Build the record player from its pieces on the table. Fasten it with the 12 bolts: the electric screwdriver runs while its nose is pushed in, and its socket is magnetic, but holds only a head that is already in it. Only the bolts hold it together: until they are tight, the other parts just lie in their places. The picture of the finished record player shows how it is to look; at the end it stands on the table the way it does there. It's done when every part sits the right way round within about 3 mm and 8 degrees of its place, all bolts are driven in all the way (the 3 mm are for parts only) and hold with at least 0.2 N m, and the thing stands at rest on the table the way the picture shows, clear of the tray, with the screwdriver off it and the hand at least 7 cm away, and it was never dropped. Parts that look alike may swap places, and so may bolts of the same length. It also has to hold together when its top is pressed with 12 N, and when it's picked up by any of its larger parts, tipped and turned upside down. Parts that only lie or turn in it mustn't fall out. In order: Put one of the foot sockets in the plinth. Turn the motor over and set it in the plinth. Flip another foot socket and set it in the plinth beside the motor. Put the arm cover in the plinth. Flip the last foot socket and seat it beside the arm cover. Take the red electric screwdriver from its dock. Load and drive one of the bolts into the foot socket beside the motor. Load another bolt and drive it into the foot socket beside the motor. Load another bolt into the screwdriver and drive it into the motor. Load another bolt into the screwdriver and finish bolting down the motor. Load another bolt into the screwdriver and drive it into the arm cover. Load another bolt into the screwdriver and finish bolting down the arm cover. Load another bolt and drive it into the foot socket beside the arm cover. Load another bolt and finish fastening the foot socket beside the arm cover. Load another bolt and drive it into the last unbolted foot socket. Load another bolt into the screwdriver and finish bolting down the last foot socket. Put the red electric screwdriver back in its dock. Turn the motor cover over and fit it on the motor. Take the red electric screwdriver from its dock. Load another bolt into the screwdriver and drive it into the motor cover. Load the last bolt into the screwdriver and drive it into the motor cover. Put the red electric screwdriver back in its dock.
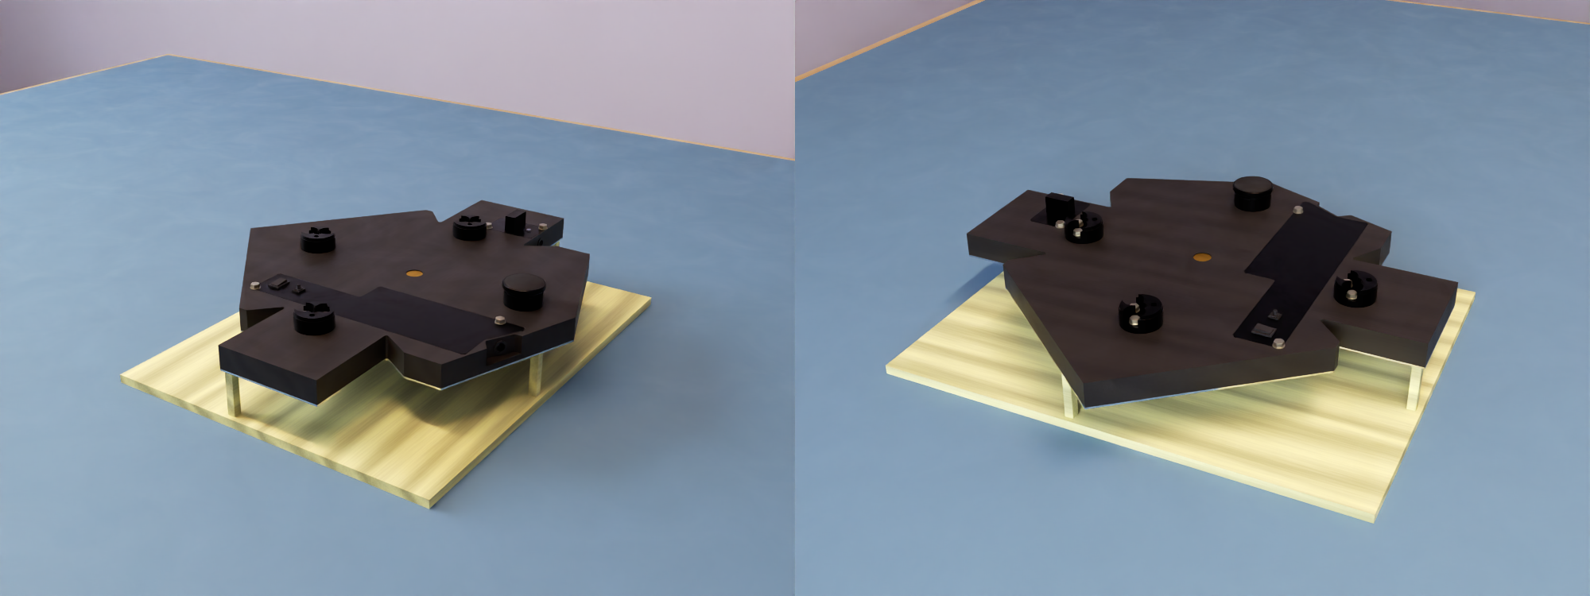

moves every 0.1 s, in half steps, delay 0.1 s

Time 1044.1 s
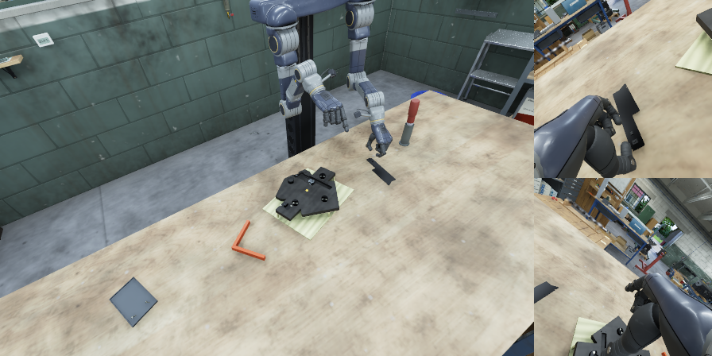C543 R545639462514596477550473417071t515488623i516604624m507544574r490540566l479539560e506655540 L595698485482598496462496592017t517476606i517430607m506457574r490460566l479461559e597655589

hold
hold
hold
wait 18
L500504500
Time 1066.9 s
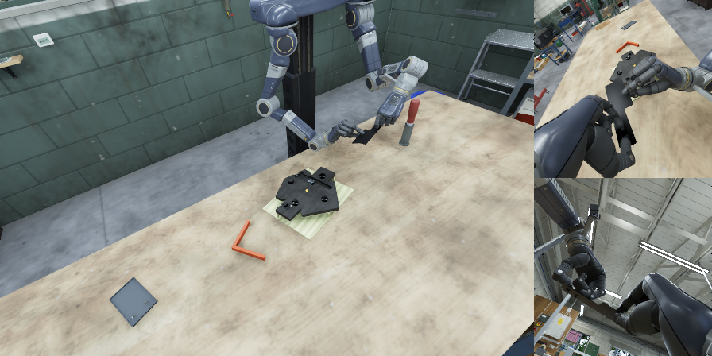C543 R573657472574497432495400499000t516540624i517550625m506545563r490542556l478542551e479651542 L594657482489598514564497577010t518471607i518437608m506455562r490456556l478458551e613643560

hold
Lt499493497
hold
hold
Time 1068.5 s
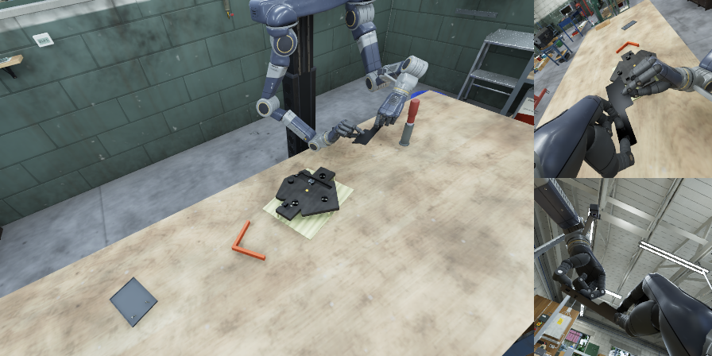C543 R573657472574497432495400499000t516540624i517551625m506545563r490543556l478542551e479651542 L594657482489598513564497577010t517470607i518437608m506455562r490456556l478458551e613643560

Lt500504501i500497500
Lt499505500i499495500
Li499495500m500501505r500502504l500502503
Ri502487495 Lt500502499i499496500m500502507r500501503l500501503
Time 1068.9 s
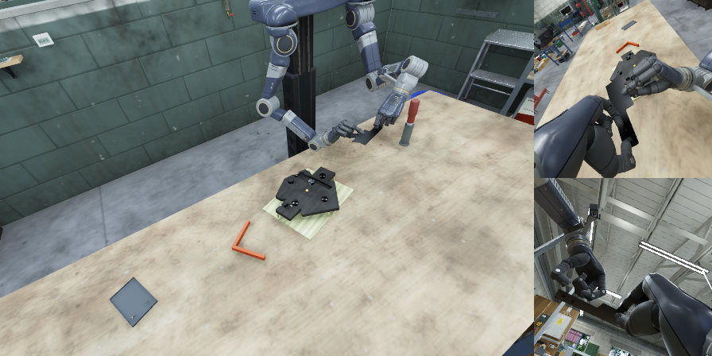C543 R573657472574497432495400499000t515540624i517551625m506545563r490543556l478542551e479651542 L594657482489598513564497577016t517475607i518433608m506455563r490457556l478458551e613643560

Lm500501508r500502507l501502506
Lm500500506r500501504l500501503
Lm500500505r500500504l501502504
Lr500500502l501501503
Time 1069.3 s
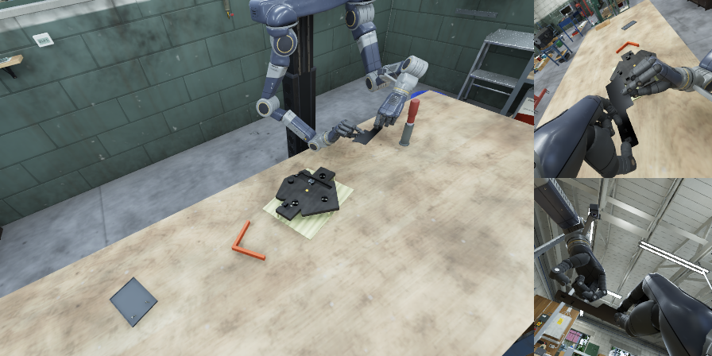C543 R573657472574497432495400499000t515541624i517551625m506545563r490543556l478542551e479651542 L594657482489598513564497577018t517476607i517431608m506456572r490459562l478460556e613643560

Lr500500502
Lm500500501r500500502l500500502
Lr500500502
Lr500501501
Lr500501501
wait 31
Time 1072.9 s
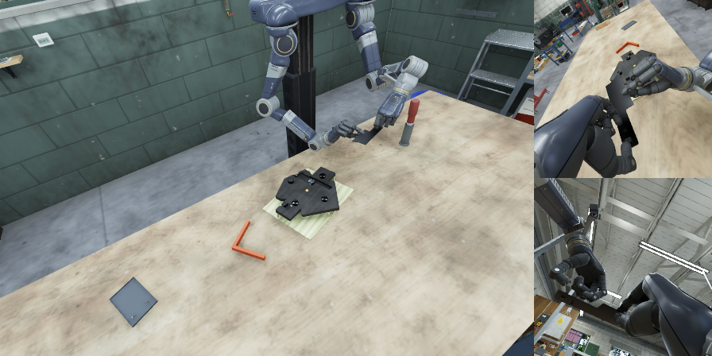C543 R573657472574497432495400499000t515541624i517551625m506545563r490543556l478542551e479651542 L594657482489598513564497577017t517476607i517431608m506457574r490460566l479461560e613643560

hold
Ri503486494
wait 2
Rt503513495i499486494
hold
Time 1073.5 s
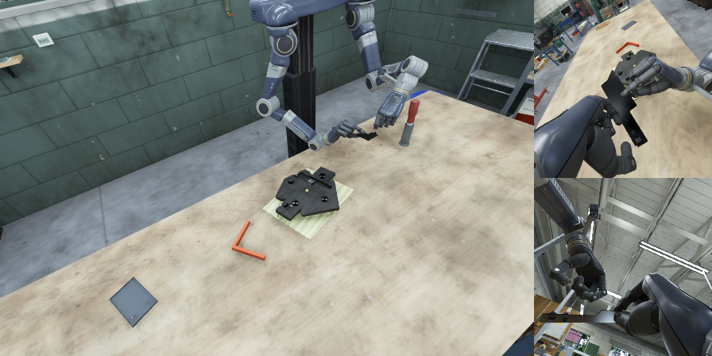C543 R573657472574497432495400499000t516541624i521550625m506545563r490543556l478542551e479651542 L594657482489598513564497577017t517476607i517431608m506457574r490460566l479461560e613643560

hold
Rt505513495
Ri502487495
hold
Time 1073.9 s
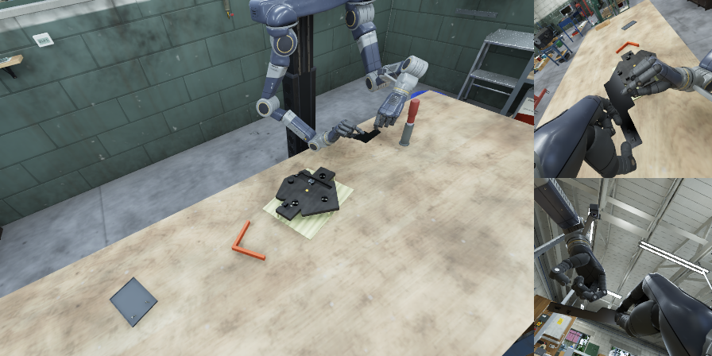C543 R573657472574497432495400499000t514541624i517550625m506545563r490543556l478542551e479651542 L594657482489598513564497577017t517476607i517431608m506457574r490460566l479461560e613643560

hold
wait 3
Rt506513496
hold
hold
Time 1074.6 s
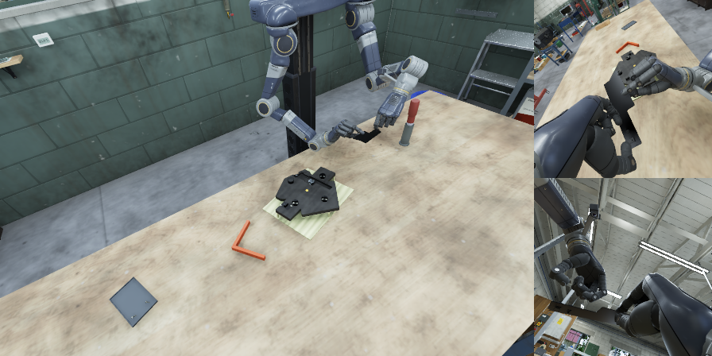C543 R573657472574497432495400499000t515540624i517550625m506545563r490543556l478542551e479651542 L594657482489598513564497577017t517476607i517431608m506457574r490460566l479461560e613643560

Rt506514495
hold
hold
L500494502
L500488502
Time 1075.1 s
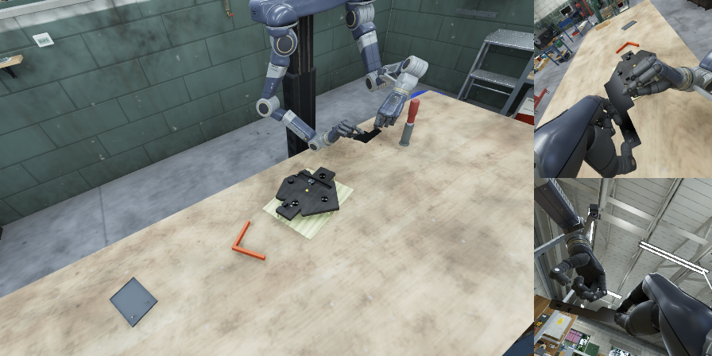C543 R573657472574497432495400499000t515540624i517551625m506545563r490543556l478542551e479651542 L594656482489598513564497577017t517476607i517431608m506457574r490460566l479461560e613643560

L502474500
L506460497500498500500
L514452500498488498500
L523452507493478497500
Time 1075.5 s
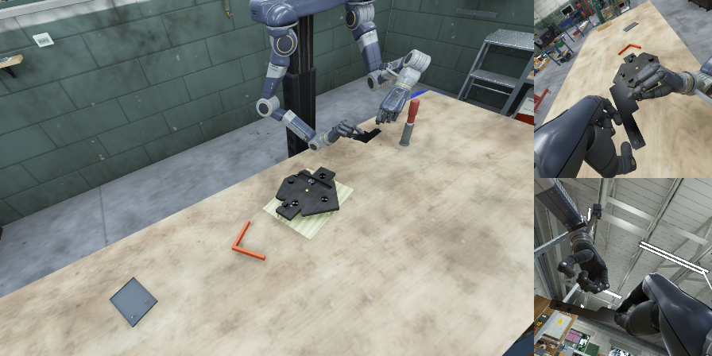C543 R573657472574497432495400499000t515540624i517551625m506545563r490543556l478542551e479651542 L596649482489599512561497579017t517476607i517431608m506457574r490460566l479461560e615641557

L531456518491466495500
L535464529489454494500
L537470535487448494500
L542476538485446492500
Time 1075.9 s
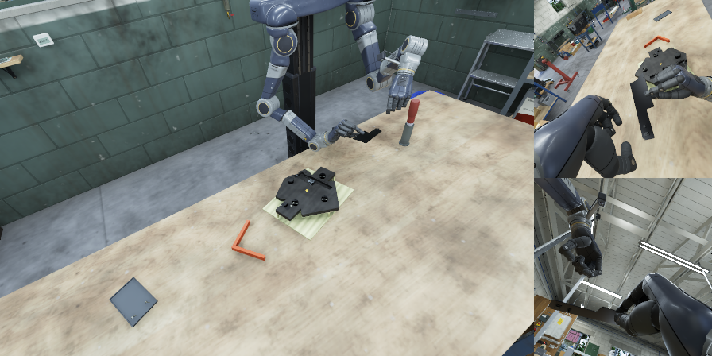C543 R573657472574497432495400499000t515540624i517551625m506545563r490543556l478542551e479651542 L604640486491600500532503595017t517476607i517431608m506457574r490460566l479461560e614645563

R505500503499500504500 L551482543487448492500
R515502504498502510500 L558486550489456494500
R531504507495504521500 L565492557491462495500
R548508511493506535500 L572500562493468495500
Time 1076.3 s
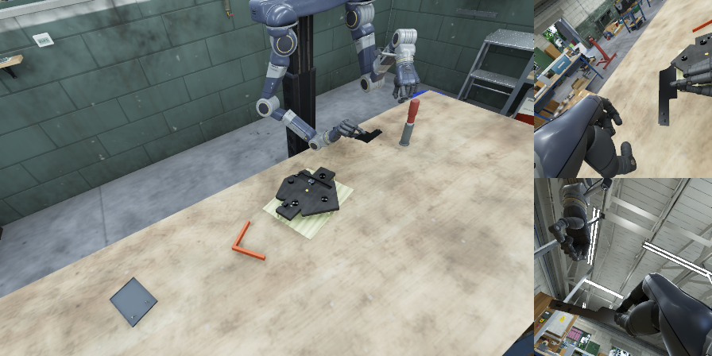C543 R577658473573502431504400501000t515540624i517551625m506545563r490543556l478542551e479651542 L617637497497599489498511599017t517476607i517431608m506457574r490460566l479461560e610650574

R562510511489508546500 L576502564493472495500
R570512510484508555500 L578498563493472497500
R570510508480508559500t507514495 L578496565493472497500
R562508507479508562500 L574496566493474495500
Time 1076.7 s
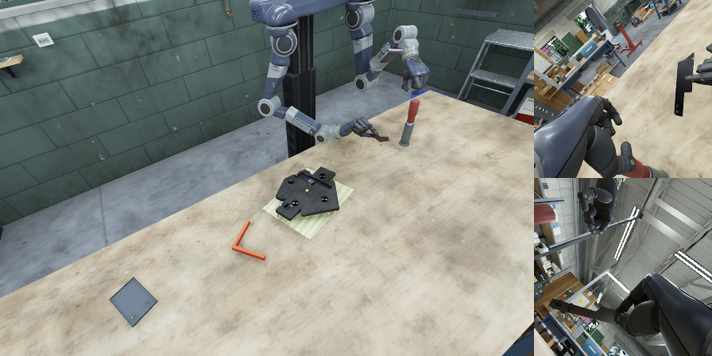C543 R591661474563521426542410510000t515540624i517551625m506545563r490543556l478542551e481652543 L634637510503598483477517596017t517476607i517431608m506457574r490460566l479461560e606653583

R552504507477506560500 L572498566493472495500
R543500504472502559500 L576500564493472497500
R533496501470500559500 L571500558495474497500
R522494499470500557500 L560502554495478497500
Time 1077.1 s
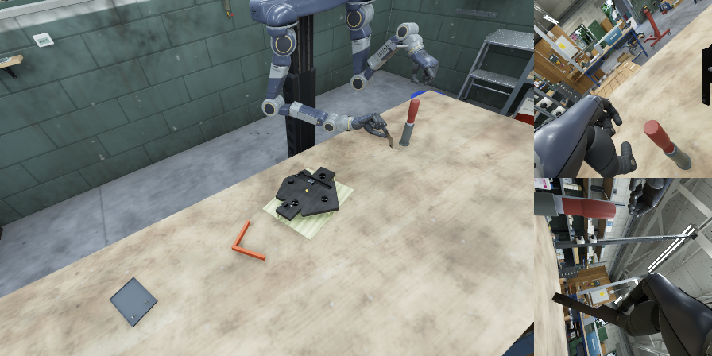C543 R601662474549531418577441524000t516540624i517551625m506545563r490543556l478542551e487653544 L651637524509597479458523588017t517476607i517431608m506457574r490460566l479461560e603654588

R514490496470500555500 L547502542495482497500
R505488495468498555500t505514495 L530502528498488498500
R497484492468498555500e527504504 L516500514500494498500
R491484491468498557500 L505500505
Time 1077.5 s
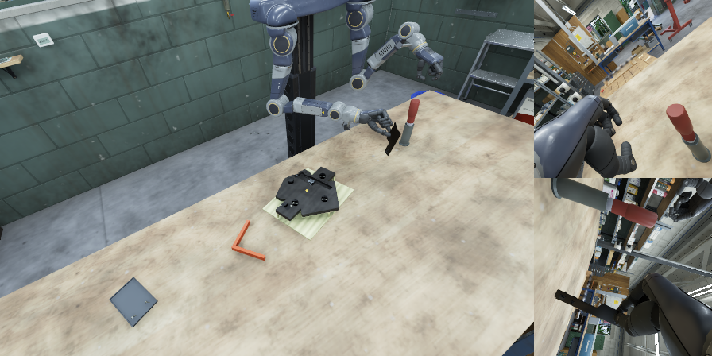C543 R602660473537528411593486534000t516540624i517551625m506545563r490543556l478542551e492654546 L659637531513597478450525583017t517476607i517431608m506457574r490460566l479461560e602655590

R480480485470498557500
R474478486470496555500
R463476483472494557500
R455472484472496559500
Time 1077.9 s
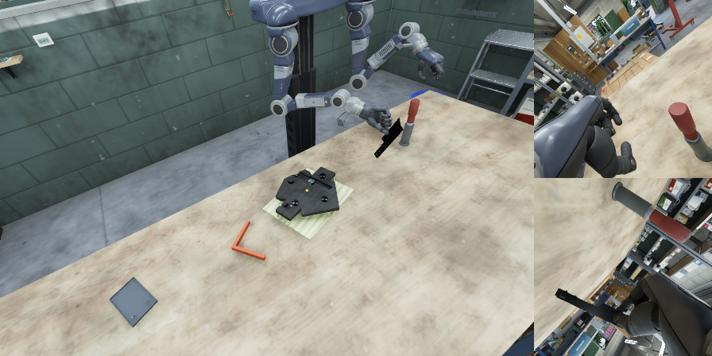C543 R596655469529520406588534534000t516540624i517551625m506545563r490543556l478542551e497655545 L659638531513597478450525583017t517476607i517431608m506457574r490460566l479461560e601655590

R449470483474496558500
R443470484477496560500
R435470487478496560500
R428466492483496561500
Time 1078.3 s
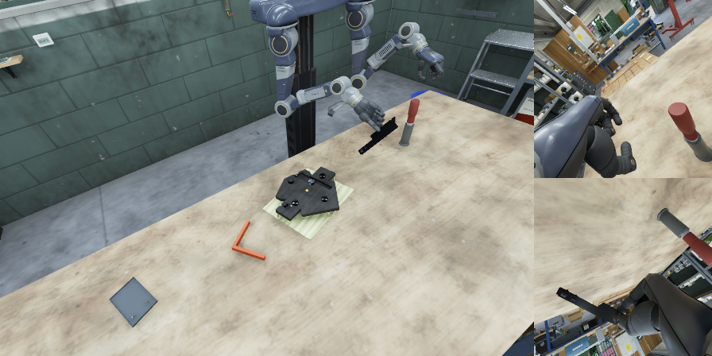C543 R584648465525514404561574527000t516540624i517551625m506545563r490543556l478542551e502655543 L659638531513597479450525583017t517476607i517431608m506457574r490460566l479461560e601655590

R419466496487496563500
R413466501489496562500
R419474502494500557500
R434484502501506550500
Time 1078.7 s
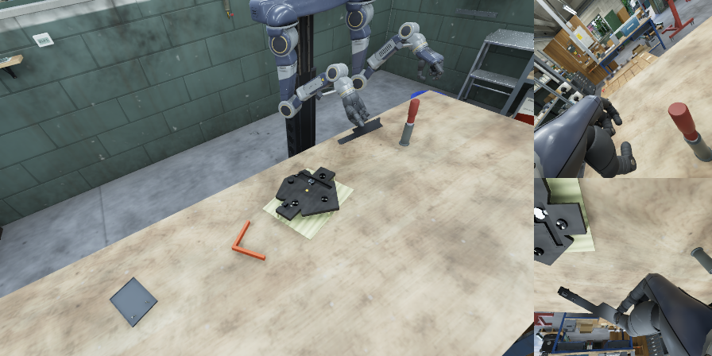C543 R566641465521517404521596521000t516540624i517551625m506545563r490543556l478542551e507655541 L659638531513597478450525583017t517476607i517431608m506457574r490460566l479461560e601655590

R463504497510516537500
R497526492515530520500
R531548489521544505500
R559564487523552495500e584480480
